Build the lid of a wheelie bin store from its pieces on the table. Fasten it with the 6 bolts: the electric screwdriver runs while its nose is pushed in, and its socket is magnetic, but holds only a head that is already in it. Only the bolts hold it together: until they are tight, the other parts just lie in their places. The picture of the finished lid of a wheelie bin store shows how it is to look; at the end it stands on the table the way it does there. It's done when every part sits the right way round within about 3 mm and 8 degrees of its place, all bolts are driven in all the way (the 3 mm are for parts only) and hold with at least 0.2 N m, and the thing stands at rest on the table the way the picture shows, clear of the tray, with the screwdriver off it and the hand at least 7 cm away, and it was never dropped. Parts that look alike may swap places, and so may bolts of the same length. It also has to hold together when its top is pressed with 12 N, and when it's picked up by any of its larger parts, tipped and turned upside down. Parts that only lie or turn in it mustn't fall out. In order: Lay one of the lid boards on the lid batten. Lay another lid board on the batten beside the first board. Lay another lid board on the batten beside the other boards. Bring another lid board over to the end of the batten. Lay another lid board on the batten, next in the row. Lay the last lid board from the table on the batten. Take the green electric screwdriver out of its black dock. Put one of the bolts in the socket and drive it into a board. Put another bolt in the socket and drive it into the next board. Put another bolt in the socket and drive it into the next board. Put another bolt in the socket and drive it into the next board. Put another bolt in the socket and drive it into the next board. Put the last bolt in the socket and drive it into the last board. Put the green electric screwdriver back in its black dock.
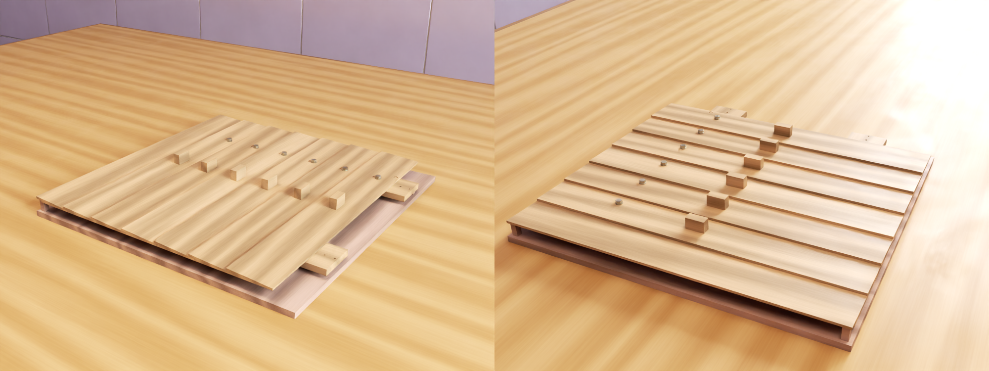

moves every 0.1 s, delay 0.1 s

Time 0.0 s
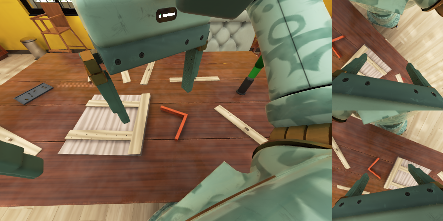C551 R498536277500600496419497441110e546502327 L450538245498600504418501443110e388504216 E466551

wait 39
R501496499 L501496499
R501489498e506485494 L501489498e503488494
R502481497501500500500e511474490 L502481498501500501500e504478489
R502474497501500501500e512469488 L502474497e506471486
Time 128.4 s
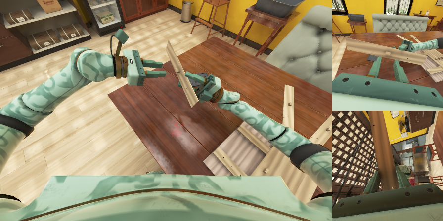C560 R514576330408467521466594502044e608590258 L499569331586538534532512406034e390572276 E500560

L523508508500501499500
L523508508
L520507507
L516505505
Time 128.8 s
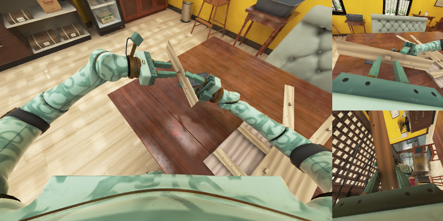C560 R514576330408467521466594502044e608590258 L508572334587537533531511406034e398575280 E500560

L512503504
L508502502
L505501502
hold
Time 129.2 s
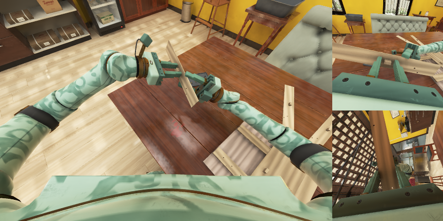C560 R514576330408467521466594502044e608590258 L513574336587537533531511406034e403577283 E500560

hold
L500499499500500500476
hold
hold
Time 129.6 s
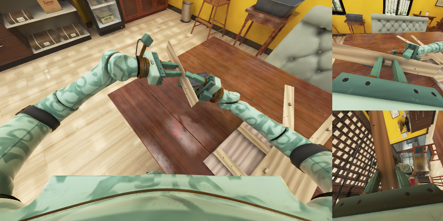C560 R514576330408467521466594502044e608590258 L513574336587537533531511406017e403577283 E500560

hold
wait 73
R500499499500500500518
hold
hold
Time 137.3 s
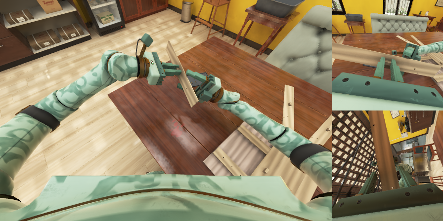C560 R514576330408467521466594502062e608590258 L513574336587537533531511406017e403577283 E500560

hold
R501500500
R504501501
R509503502
R516505504500500498500
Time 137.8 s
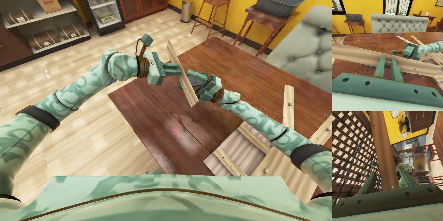C560 R515576330408467521466594502062e608590258 L513574336587537533531511406017e403577283 E500560

R524507505501500495500 L498501499500500501500
R533511505503501490500 L494504497500500504500
R540513504505501484500 L487508495499501508500
R547512502507501478500 L479513491499502514500
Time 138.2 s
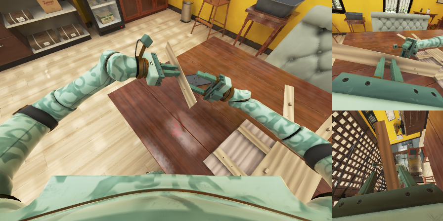C560 R527581332405477521477597505062e614585257 L512575335585541533530512406017e402576283 E500560

R551512501508500474472 L471520488499504520500
R551513501508499472500 L464525485499505525500
R552514501508498471500 L459529484498506528500
R553514499508496471500 L456530484497507529500
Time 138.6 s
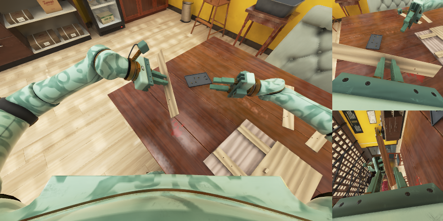C560 R548586333403511520515598516034e627568254 L498585330571565528520519404017e394567283 E500560

R555513499508494471500 L454530483496508530500
R555513499508492471500 L454529483495509530500
R555513499507491471500 L455527483495509529500
R556513498506490472500 L454526483494509528500
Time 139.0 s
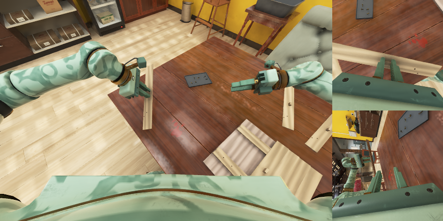C560 R572591333414549516551580531034e632555252 L479599323540590517501518402017e389556284 E500560

R558513498505489472500 L455524484493509527500
R557513498504488472500 L461520486493508524500
R557513498503487472500 L469515489495507519500
R556512498502486473500 L479509492496505513500
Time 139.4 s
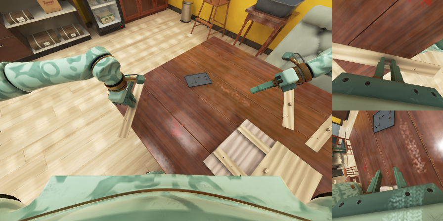C560 R596597332438578509572551547034e633549253 L461609316506600505484506401017e388548285 E500560

R556510499500485473500 L487504495497503508500
R558509498499483473500
R558508498498483474500 L498500499
R558509499496483474500
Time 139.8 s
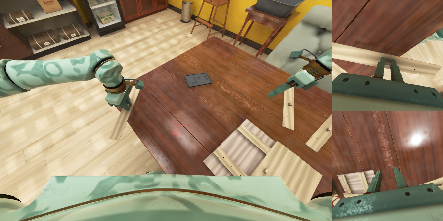C560 R620602331471596500574522564034e632546257 L456611314497600501480501402017e389545287 E500560

R558509500494483474500
R559509500493483475500
R558508500492483476500
R551506500492484478500
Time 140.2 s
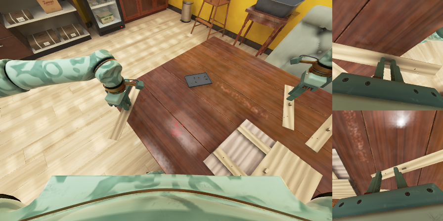C560 R645607330508599489561504579034e629544264 L456611314497600501480501402017e389545286 E500560

R541503500493487482500
R528502501495491487500
R516501502497494492500
R506500502
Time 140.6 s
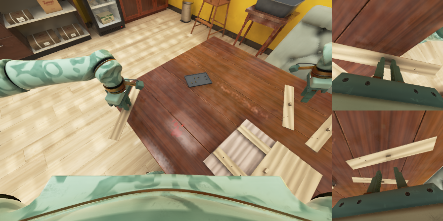C560 R661610330532593484548499588034e626545269 L456611314497600501480501402017e389545286 E500560

hold
hold
hold
hold
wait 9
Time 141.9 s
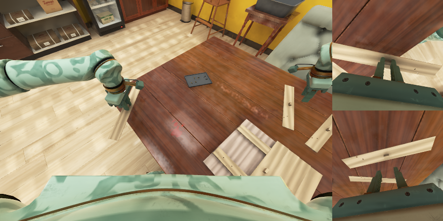C560 R662610330534593484547499588034e626545270 L456611314497600501480501402017e389545286 E500560

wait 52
R500505500
R500511501
R501520502
R502526502
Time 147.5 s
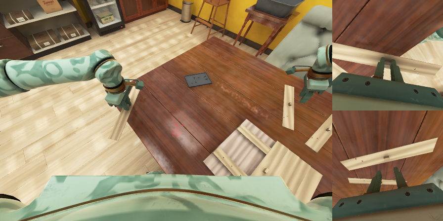C560 R662613331534593484547499588034e625546271 L456611314497600501480501402017e389545286 E500560

R501527501
R500522500
R499515500500499499500
R499509500
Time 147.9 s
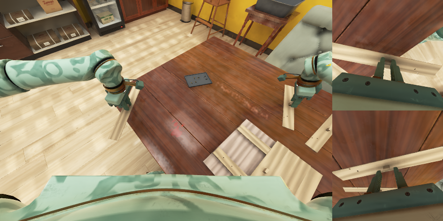C560 R662624331534593483547499588034e621552274 L456611314497600501480501402017e389545286 E500560

R500504500 L500500500
R500501500501500500500
hold
R500500499500500500475
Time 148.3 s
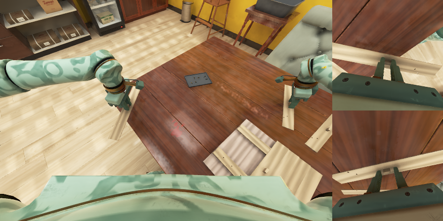C560 R662626331535592484546498589034e621553275 L456611314497600501480501402017e389545287 E500560

hold
hold
hold
hold
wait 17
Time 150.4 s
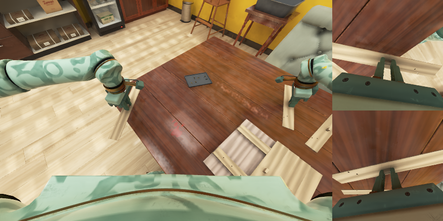C560 R662626331535592484546498589017e621553275 L456611314497600501480501402017e389545287 E500560

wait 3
L501499500
R500497499 L503499503
R499493499 L506499507
R496486499500501500500 L510499513
R490480498 L514499518
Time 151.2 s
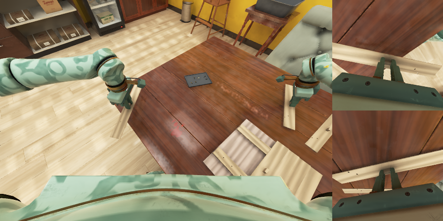C560 R661624331535592484546498589017e622552274 L458611316497600501480500402017e390545288 E500560

R482476496500502501500 L517498523
R473475494500504501500 L519498526
R464479491500505500500 L520498527501500500500
R457485489499505500500 L520498527
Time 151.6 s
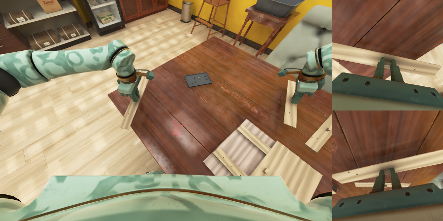C560 R652614329534592483550497587017e626547269 L466610327497600501480500402017e399545294 E500560

R452493489499505501500 L519498525
R450499489499505501500 L516498521
R449501489499505501500 L511498514
R449500489499505501500 L506499509
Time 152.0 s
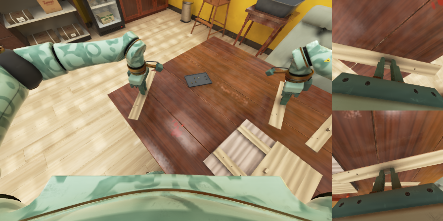C560 R632611324533592481555498583017e629544265 L473610337496600501480500402017e410545299 E500560

R449499488500505501500
R448499488500505501500
R449500487499505500500e494499511
R450500487499505500500
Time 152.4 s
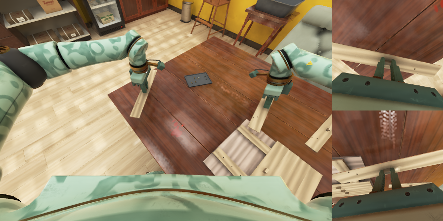C560 R611611320531592478561498579017e628545267 L474610339497600501480501402017e412545300 E500560

R449500487500505501500e491500515
R449500487500505501500
R449499488499505501500
R448500489499505501500e483503522
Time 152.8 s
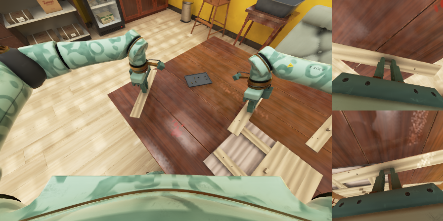C560 R590611314530592476566498575017e624545273 L474609338497600501480501402017e412545300 E500560

R449501489500505500500
R449500488500505500500
R448501487500505501500
R450501488500505501500e475506522
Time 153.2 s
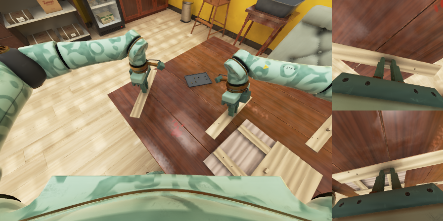C560 R569611309529592473572498570017e616548282 L474610338497600501480501402017e412545300 E500560

R456500489500504501500
R463498491500503501500
R474498494500502501500
R484499496500502500500
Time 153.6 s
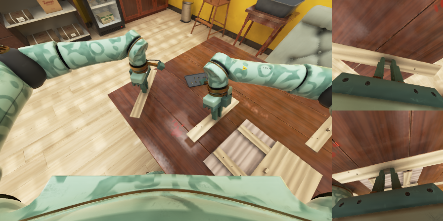C560 R551611305527592472575498566017e606551290 L474610338497600501480501402017e412545300 E500560

hold
hold
R500499500
hold
hold
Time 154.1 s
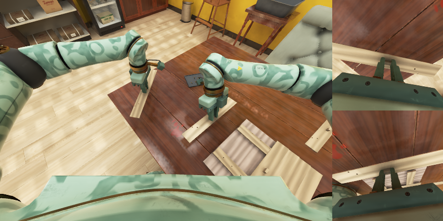C560 R548611304526592472576498565017e603552292 L474610338497600501480501402017e412545300 E500560

B498498500
B493494500
B486487500
B479480501
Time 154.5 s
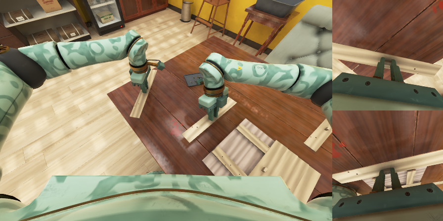C560 R549611304527592471576498565017e603552292 L474610338497600501480501402017e412545301 E500560

B473475501
B467471501
B464467501
B461464501
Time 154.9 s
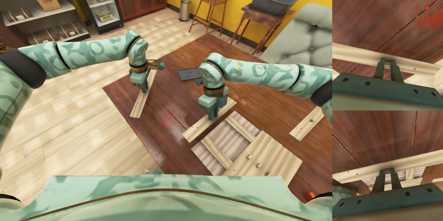C560 R549611304527592471576498565017e601552294 L474610338497600501480501402017e411545302 E500560

R501500499 B460463501
B460464501
B463466501
B467469501
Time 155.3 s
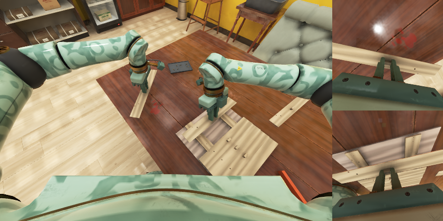C560 R548611304526592472576498565017e601552294 L474610339497600502480501402017e410545303 E500560

B472474500
B478480500
B485486500
B492493500
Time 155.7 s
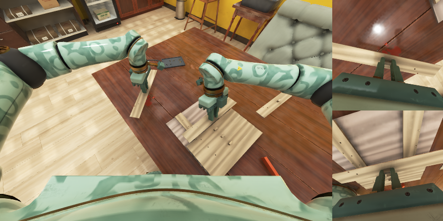C560 R548611304526592472576498565017e602552293 L474610339496600502480501402017e411545302 E500560

hold
hold
hold
hold
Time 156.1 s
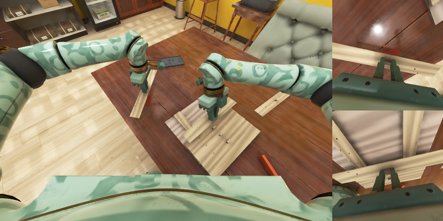C560 R549611304526592472576498565017e603552292 L474610338497600501480501402017e412545300 E500560

hold
hold
hold
hold
hold
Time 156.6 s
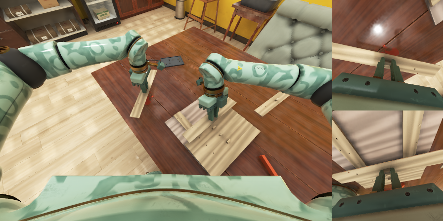C560 R549611304526592472576498565017e603552292 L474610338497600501480501402017e412545300 E500560

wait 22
R499502499
R497507499501500501500
R495512499502500502500
R494518499503500502500
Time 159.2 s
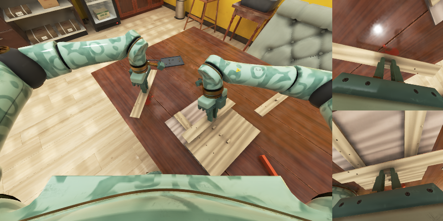C560 R548613304526593472576498565017e603553292 L474610338497600501480501402017e412545300 E500560

R495518499
R498513499501501501500
R500507499
R501505499
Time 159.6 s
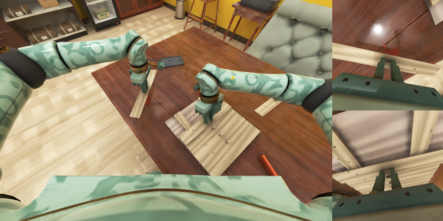C560 R546620304524594474577498564017e602558291 L474610338497600501480501402017e412545300 E500560

R501503499
R502501498
hold
R501500498499500499500
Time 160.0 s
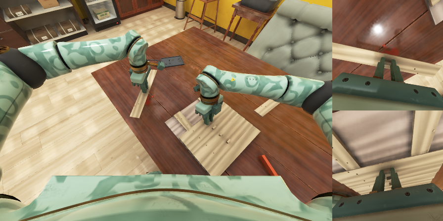C560 R547621304524594475576498564017e603558290 L474610338497600501480501402017e412545300 E500560

R500500498
R499500497499500499500
R499500497499500499500
R500500498
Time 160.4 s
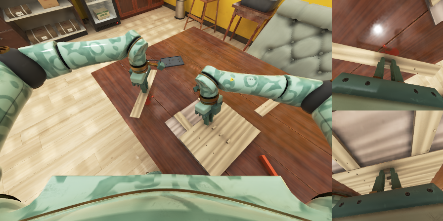C560 R546621303525593474576498564017e602558291 L474610338497600501480501402017e412545300 E500560

R501501499498500499500
R500501499
R500501500499500499500
R500500500
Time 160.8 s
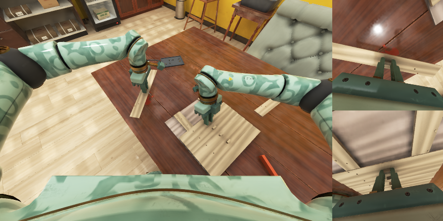C560 R546621303526592472576498564017e601558291 L474610338497600501480501402017e412545300 E500560

hold
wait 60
R500500500500500500517
hold
hold
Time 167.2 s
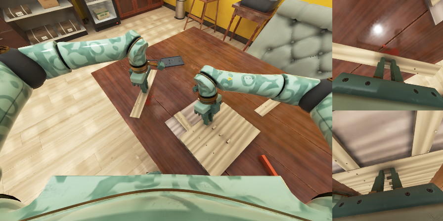C560 R546621304526592472576498564033e601558292 L474610338497600501480501402017e412545300 E500560

R500497499
R500494499
R502488500
R505482501501500500500
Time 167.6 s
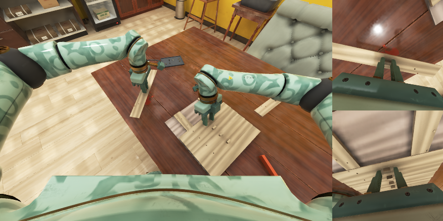C560 R546620304526592472576498565034e601557292 L474610338497600501480501402017e412545300 E500560

R512480504502501501500
R521481506502501502500
R532486510503501502500
R541492512504501502500
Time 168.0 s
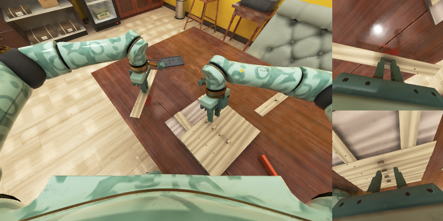C560 R552612306524593474577498564034e606552290 L474610338497600501480501402017e412545300 E500560

R547497514504501503500
R549500515504500503500
R550501516505501503500
R550500516505501503500
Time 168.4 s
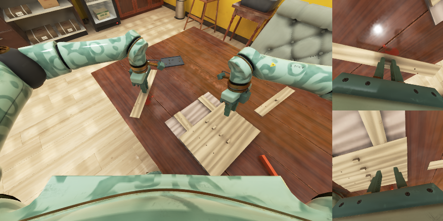C560 R571610312519596479578498563034e619547279 L474610338497600501480501402017e412545300 E500560

R550499517505501503500
R549497517505501503500
R548497516505501502500
R548499516505501502500
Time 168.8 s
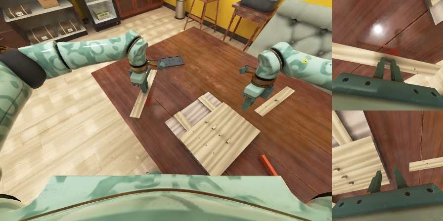C560 R592610320514598485579498561034e627544268 L474610338497600501480501402017e412545300 E500560

R547500516505501503500
R547500516505501503500
R547499516505501503500
R547500515505501503500
